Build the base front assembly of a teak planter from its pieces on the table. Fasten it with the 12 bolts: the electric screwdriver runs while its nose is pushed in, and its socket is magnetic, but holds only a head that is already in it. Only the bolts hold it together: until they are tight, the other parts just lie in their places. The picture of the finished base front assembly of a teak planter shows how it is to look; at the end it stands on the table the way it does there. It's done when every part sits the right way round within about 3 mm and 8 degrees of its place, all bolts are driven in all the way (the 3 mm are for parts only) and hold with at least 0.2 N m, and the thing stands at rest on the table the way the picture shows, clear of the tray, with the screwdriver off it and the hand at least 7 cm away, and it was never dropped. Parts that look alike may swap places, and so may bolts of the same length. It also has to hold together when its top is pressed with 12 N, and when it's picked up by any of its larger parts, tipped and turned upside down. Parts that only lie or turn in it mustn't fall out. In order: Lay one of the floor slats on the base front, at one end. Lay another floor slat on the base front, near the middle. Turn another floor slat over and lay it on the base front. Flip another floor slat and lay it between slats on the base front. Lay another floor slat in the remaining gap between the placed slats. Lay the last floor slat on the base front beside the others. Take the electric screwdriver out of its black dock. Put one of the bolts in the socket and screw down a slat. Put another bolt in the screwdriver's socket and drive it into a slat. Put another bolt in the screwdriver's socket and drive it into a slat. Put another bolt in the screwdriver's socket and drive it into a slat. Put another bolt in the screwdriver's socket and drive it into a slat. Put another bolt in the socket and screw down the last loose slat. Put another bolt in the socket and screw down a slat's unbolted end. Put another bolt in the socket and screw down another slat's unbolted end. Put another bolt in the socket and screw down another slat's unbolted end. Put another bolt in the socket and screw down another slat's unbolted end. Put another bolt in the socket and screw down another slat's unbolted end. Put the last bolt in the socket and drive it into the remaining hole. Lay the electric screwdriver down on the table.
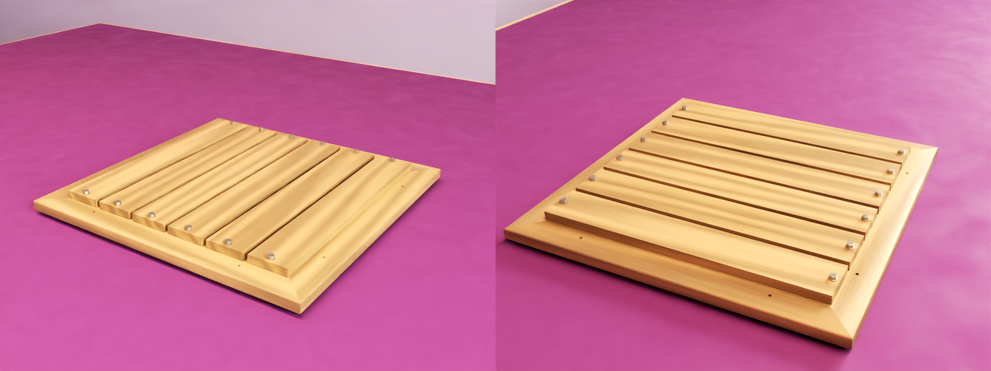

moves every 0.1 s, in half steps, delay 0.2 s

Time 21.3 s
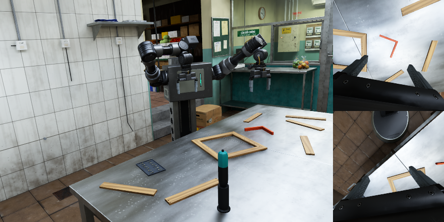C514 R529573657500600500596500527110e470502640 L642575638500600500596500526110e657502698

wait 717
R498500501 L497500499 B500500496
R492500500500502500500 L489500491500502500500 B500500484
R475500501500508500500 L471500473500508500500 B500500466
R456500501500512500500 L447498456500512500500 B500500449
R445500504499514498500 L430498450499514498500 B500500439
R454500508499512498500 L438498463499512498500 B500500437
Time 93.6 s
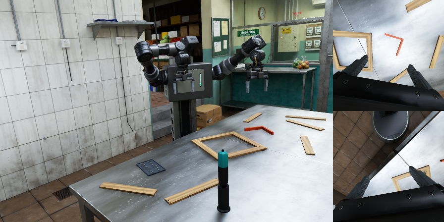C514 R518573659500600500599500513110e456502647 L627575625499600500599501513110e647502683

R476500510 L465498481500508500500 B500500442
R502498506501500502500 L500498500500502500500 B500500453
R524498497501494502500 L534502515498494501500 B500500468
R540500486501490502500 L560502523498488501500
R547500481500488500500 L574500530501486502500e568496531
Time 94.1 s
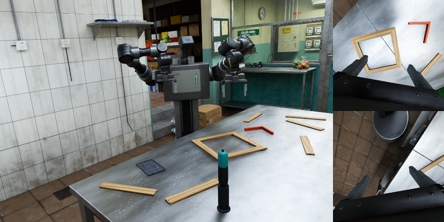C514 R495573665500600500600500491110e433503665 L593574607501600500599499490110e625502660

R543500485500488500500 L568500529501488502500
R527498492500492500500 L543500522500492500500
R510500497500496500500 L516498512
R499500498
hold
